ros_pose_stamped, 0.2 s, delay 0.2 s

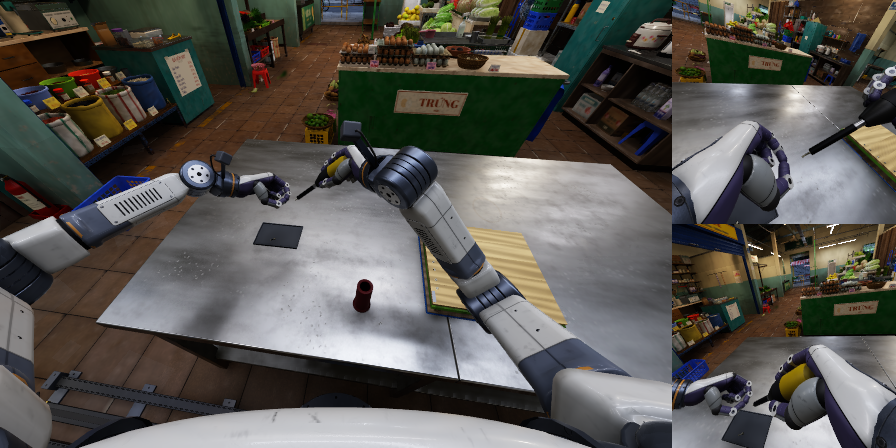R 556 22 289, 25 70 -67, 97 -21 13, 27, tips 16 24 124, 24 65 125, 6 67 125, -10 43 56, -22 42 51. L 594 135 172, -25 -72 -64, -95 32 2, 0, tips 18 -40 106, 19 -53 108, 7 -43 70, -10 -41 63, -22 -40 57. Base. Head 0 48. Camera 130 0 598, 67 0 -74, 0 -100 0
right_pose: {position: {x: 0.5560, y: 0.0217, z: 0.2886}, orientation: {x: -0.695, y: -0.593, z: -0.351, w: 0.203}}
right_gripper: {position: 0.0269}
right_thumb: {thumb_x: 0.0159, thumb_y: 0.0237, thumb_z: 0.1242}
right_index: {index_x: 0.0241, index_y: 0.0646, index_z: 0.1254}
right_middle: {middle_x: 0.0064, middle_y: 0.0667, middle_z: 0.1254}
right_ring: {ring_x: -0.0101, ring_y: 0.0435, ring_z: 0.0558}
right_little: {little_x: -0.0217, little_y: 0.0416, little_z: 0.0510}
left_pose: {position: {x: 0.5935, y: 0.1351, z: 0.1723}, orientation: {x: 0.532, y: -0.733, z: 0.241, w: 0.348}}
left_gripper: {position: 0.0000}
left_thumb: {thumb_x: 0.0180, thumb_y: -0.0404, thumb_z: 0.1058}
left_index: {index_x: 0.0191, index_y: -0.0529, index_z: 0.1077}
left_middle: {middle_x: 0.0067, middle_y: -0.0435, middle_z: 0.0704}
left_ring: {ring_x: -0.0103, ring_y: -0.0407, ring_z: 0.0626}
left_little: {little_x: -0.0215, little_y: -0.0398, little_z: 0.0568}
base: {forward: 0.0000, left: 0.0000, turn_left: 0.000}
head: {pan: 0.001, tilt: 0.837}

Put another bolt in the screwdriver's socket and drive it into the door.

right_pose: {position: {x: 0.5583, y: -0.0546, z: 0.2636}, orientation: {x: -0.690, y: -0.646, z: -0.278, w: 0.174}}
right_gripper: {position: 0.0117}
right_thumb: {thumb_x: 0.0191, thumb_y: 0.0528, thumb_z: 0.1142}
right_index: {index_x: 0.0218, index_y: 0.0519, index_z: 0.1213}
right_middle: {middle_x: 0.0060, middle_y: 0.0538, middle_z: 0.1204}
right_ring: {ring_x: -0.0102, ring_y: 0.0436, ring_z: 0.0556}
right_little: {little_x: -0.0209, little_y: 0.0408, little_z: 0.0518}
left_pose: {position: {x: 0.5919, y: 0.1817, z: 0.1515}, orientation: {x: 0.604, y: -0.724, z: 0.209, w: 0.260}}
left_gripper: {position: 0.0027}
left_thumb: {thumb_x: 0.0173, thumb_y: -0.0336, thumb_z: 0.1067}
left_index: {index_x: 0.0180, index_y: -0.0596, index_z: 0.1077}
left_middle: {middle_x: 0.0057, middle_y: -0.0433, middle_z: 0.0732}
left_ring: {ring_x: -0.0103, ring_y: -0.0406, ring_z: 0.0655}
left_little: {little_x: -0.0214, little_y: -0.0393, little_z: 0.0589}
base: {forward: 0.0000, left: 0.0002, turn_left: 0.000}
